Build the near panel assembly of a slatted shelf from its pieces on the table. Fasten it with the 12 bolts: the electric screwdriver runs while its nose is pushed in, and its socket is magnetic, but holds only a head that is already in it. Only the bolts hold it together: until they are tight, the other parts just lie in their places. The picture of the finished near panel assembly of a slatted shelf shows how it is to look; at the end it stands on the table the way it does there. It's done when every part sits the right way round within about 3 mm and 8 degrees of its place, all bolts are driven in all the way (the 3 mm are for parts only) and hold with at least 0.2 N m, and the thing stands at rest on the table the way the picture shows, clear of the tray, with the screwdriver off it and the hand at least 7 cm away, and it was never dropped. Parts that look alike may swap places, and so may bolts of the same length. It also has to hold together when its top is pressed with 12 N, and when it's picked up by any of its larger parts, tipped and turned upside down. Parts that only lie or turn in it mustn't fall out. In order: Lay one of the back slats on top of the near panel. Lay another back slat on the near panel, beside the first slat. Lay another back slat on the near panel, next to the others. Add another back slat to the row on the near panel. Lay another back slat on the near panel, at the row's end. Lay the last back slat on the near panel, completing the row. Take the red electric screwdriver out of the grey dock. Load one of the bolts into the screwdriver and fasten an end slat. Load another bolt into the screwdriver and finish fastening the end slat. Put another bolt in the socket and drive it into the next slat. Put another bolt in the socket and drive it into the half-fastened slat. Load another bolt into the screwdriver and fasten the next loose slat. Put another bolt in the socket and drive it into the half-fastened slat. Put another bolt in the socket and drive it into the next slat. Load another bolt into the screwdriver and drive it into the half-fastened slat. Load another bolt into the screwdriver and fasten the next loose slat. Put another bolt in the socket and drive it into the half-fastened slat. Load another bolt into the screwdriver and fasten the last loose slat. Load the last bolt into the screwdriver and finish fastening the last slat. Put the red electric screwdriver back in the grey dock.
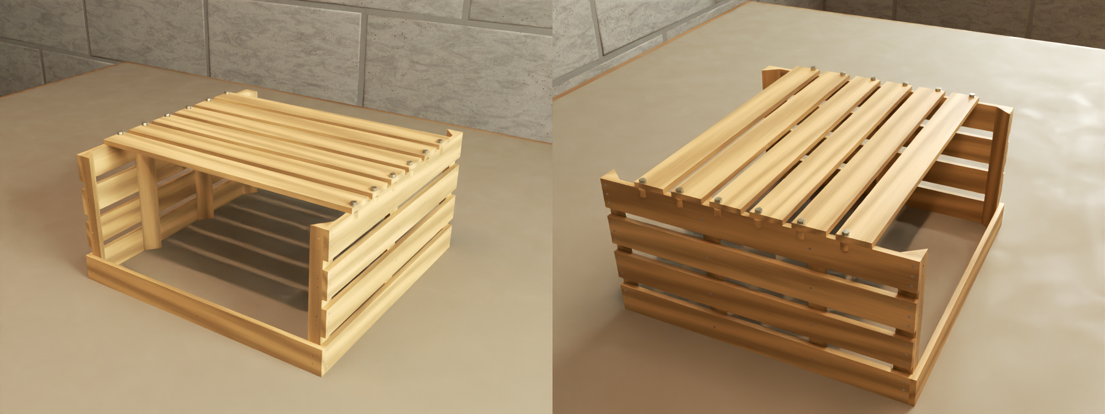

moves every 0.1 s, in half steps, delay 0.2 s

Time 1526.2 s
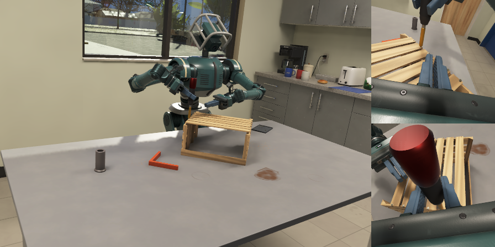C517 R519589644586551501504497400029e439589705 L536603667417520448447499585004e619596759

hold
L500502500
R504510502 L500504500501500498500
L500508500503500495500
R502510501 L499510497505500494500
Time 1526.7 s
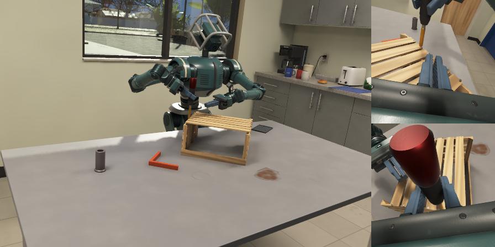C517 R519589644586551501504497400029e439589705 L536603667417520448447499585004e619596759

L496512498505500494500
L496514500505500491500
R502508501 L496512500505500491500
L498512499505500491500
L500512500506500492500
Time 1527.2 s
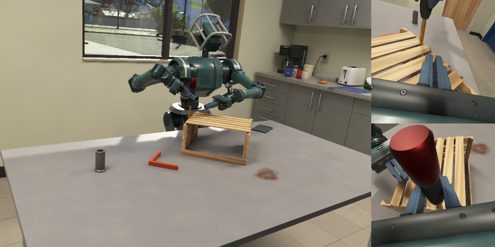C517 R519589644586551501504497400029e439589705 L535606667419527449447499585004e619592758

R502510501 L501512498507500490500
L499512497505500489500
L499512497505500491500
R502510501 L498512499506500492500
L498514499506500492500
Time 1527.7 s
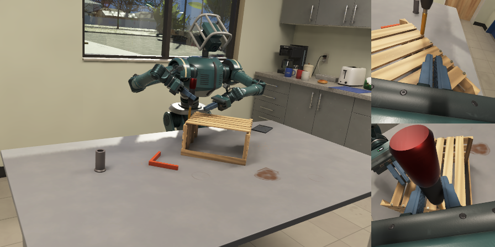C517 R519590644586551501504497400029e439589705 L535609666421537450447499584004e618587756

L498512499505500491500
L499512497505500489500
R501510503 L499512497505500491500
L498512499505500494500
L500512500505500496500
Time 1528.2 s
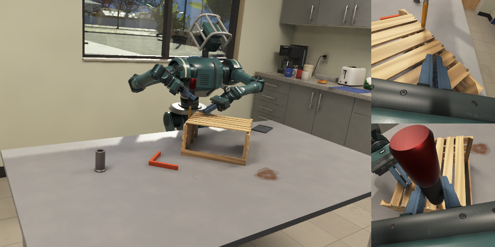C517 R519590644586551501504497400029e439589705 L535612666425546453447500584004e615583755

L501506498502500496500
R502510501 L501504498
L498504499
R502510501
L500504500
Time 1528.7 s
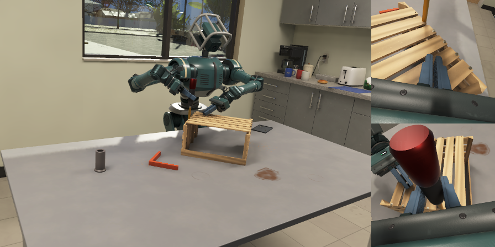C517 R519590644586551501504497400029e439589705 L534614666426549454446499584004e614582754

L500504500
L500506500
R502512501 L500506500
hold
hold
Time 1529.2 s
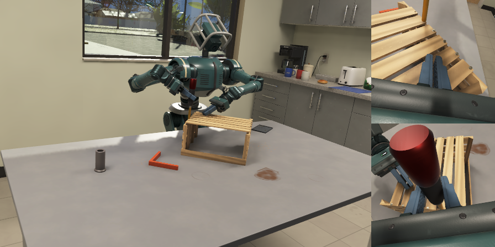C517 R519590644586551501504496400029e439589705 L534615666426548453446499584004e614583754

hold
R504510500
hold
hold
hold
hold
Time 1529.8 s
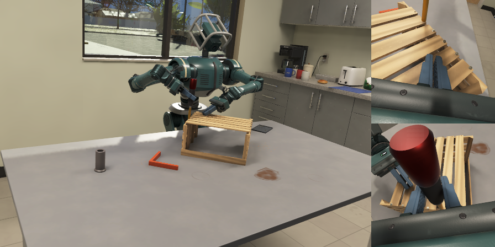C517 R519590644586551501504497400029e439589705 L534615666426548453446499584004e614583754

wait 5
R502510501
hold
R503506499
R503502499502498501500
R502500501502494501500
R504498502500490500500
R501496503500490500500
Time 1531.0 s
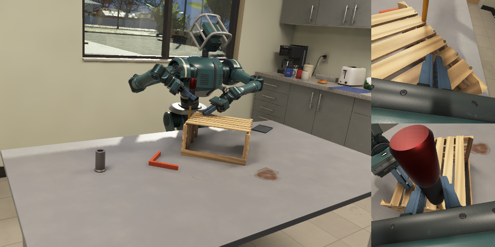C517 R519589644586551502505497400029e440590704 L534615666426548453446499584004e614583755

R502494501501494498500
R500486500501496498500
R500478500
R500474500
R500484500
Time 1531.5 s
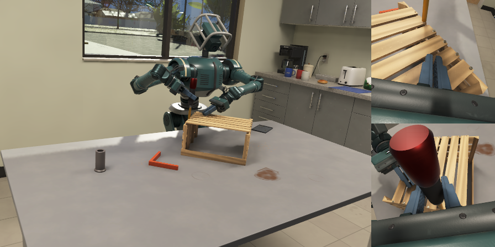C517 R520588645585551508511497401029e443590702 L534615666426548453446499584004e614583755

R500490500
hold
hold
hold
hold
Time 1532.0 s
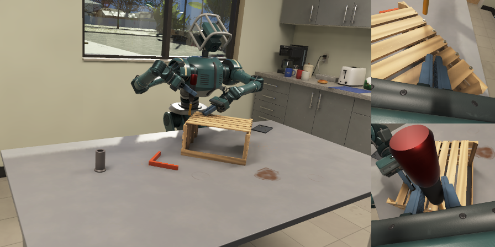C517 R520585645585551508511497401029e444590701 L534615666426548453446499584004e614583755

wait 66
R500498500 L500504500
R499494502 L502500501
R507486508499502502500 L504490502503500499500
R516474517496504503500 L510476503504500497504
R529468531493508501500 L521462506508496497500
R544466542490510502500 L535454511513494497500
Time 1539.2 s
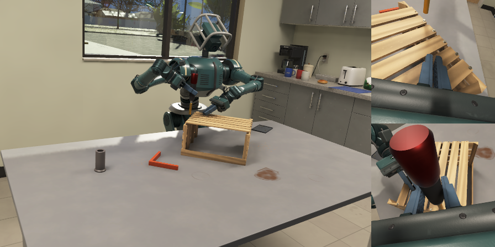C517 R521582646585552506510496401029e444589701 L535612666426550454446498584006e615580755

R554472552490508502500 L553454520520492497500
R563476557492506503500 L569458528525490495500
R567480559493502501500 L580462536530486493500
R568480561494498499500 L587462544533484492500
R569484562495498497500 L591466551535484493500
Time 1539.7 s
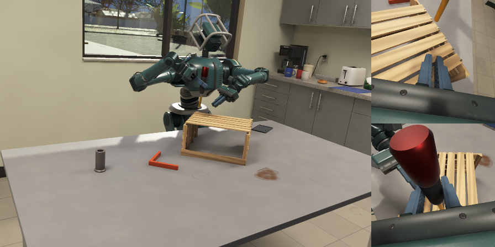C517 R536575660584554496503488401029e442587702 L550601672433561458438485577007e624566760

R576486563496496498500 L590476553535484493500e539448542
R577488564496496498500 L589486554535482493500
R576488563499496497500 L586492555533480492500
R576490563500494496500 L585498559534480490500
R577496564500494496500 L586502560534482490500
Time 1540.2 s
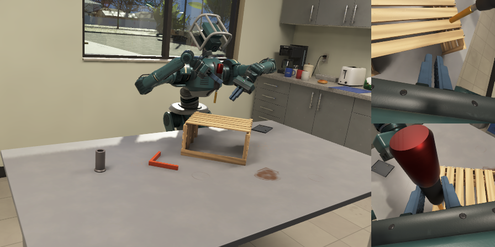C517 R556572677585553497506485401029e453590695 L574595686443577469425468558007e635553772

R576502563502496496500 L585510563533480492500
R575504560504496497500 L581516570533480492500
R576504554504498497500 L576520575534480490500
R577508551505500496500 L572522575534478490500e523480543
R576514550506504496500 L568526573532478490500
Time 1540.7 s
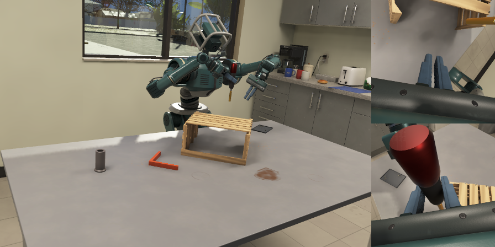C517 R577572693586551501509487401029e471591688 L596598704454588485414460531007e644548784

R575518547508510497500 L566528574532478490500
R571522541511514497500 L563532575531480491500
R565526531513516497500 L558536575530480490500
R549524518512516499500 L553542576528480489500e518498540
R531520509507514499500 L550544579527482491500
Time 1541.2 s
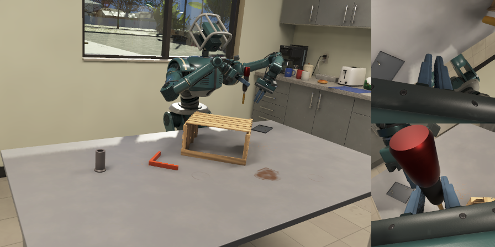C517 R597578705587548497500495400029e490594687 L614605724463593503407463501007e650546796

R513514505 L547548580529482492500
R504506502502504501500 L543552578530480490500
L541554577528480489500
R500500500 L541554579529480488500e518524531
L538560580529480488500e522542531
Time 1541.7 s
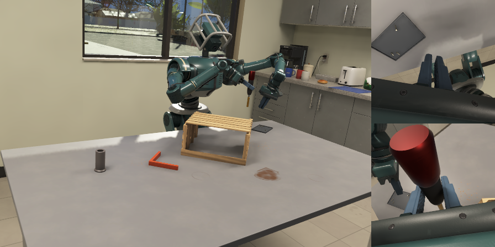C517 R601581706587549493492499400029e495596687 L626619746469593521407474475007e655549806

L536566579528482489500e524552532
L535568576527482491500e522554531
L532566574526484489500e518548527
L525560566523486489500e514546525
L516550557520488492500
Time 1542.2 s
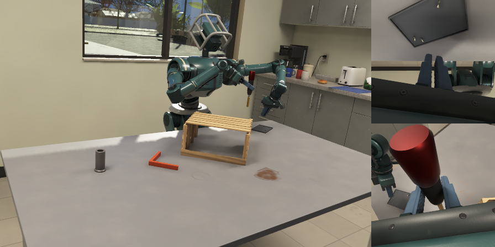C517 R601581706587549493493499400029e495595687 L636636766473588539411492455007e661561815

L510536541513492496500
L505520525506496496500
L502508510
L501502503
hold
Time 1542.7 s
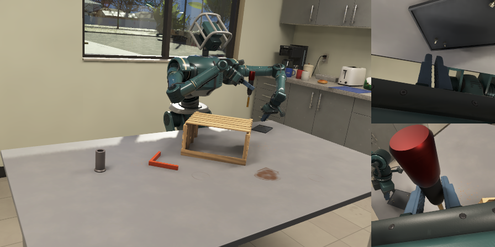C517 R601582706587549493493499400029e495595687 L638644776474585546414501449007e662566818

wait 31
L499502502502498501500
L496506503505496503500
L495516506509496505500
L492526507512494506500
L493528505512492506500
